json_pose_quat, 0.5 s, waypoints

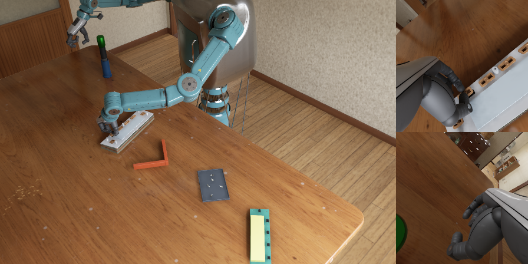R 571 -340 164, 0 0 -100, 97 23 0, 19, tips 17 23 106, 17 70 108, 6 43 74. L 605 218 30, -15 7 -99, -50 85 14, 0, tips 18 -37 107, 19 -57 108, 7 -44 65. Base. Camera 836 1444 1044, -35 -68 -64, -89 46 -1
{"right": {"position": [0.571, -0.340, 0.164], "rotation": [0.001, -0.622, -0.783, 0.001], "gripper": 0.019, "thumb": [0.017, 0.023, 0.106], "index": [0.017, 0.070, 0.108], "middle": [0.006, 0.043, 0.074]}, "left": {"position": [0.605, 0.218, 0.030], "rotation": [0.064, 0.266, -0.960, -0.053], "gripper": 0.000, "thumb": [0.018, -0.037, 0.107], "index": [0.019, -0.057, 0.108], "middle": [0.007, -0.044, 0.065]}, "base": [0.000, 0.000, 0.000]}

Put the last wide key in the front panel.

{"right": {"rotation": [0.002, -0.623, -0.782, 0.001], "middle": [0.006, 0.044, 0.073]}, "left": {"position": [0.606, 0.217, 0.027], "thumb": [0.018, -0.041, 0.105], "index": [0.019, -0.054, 0.106]}}
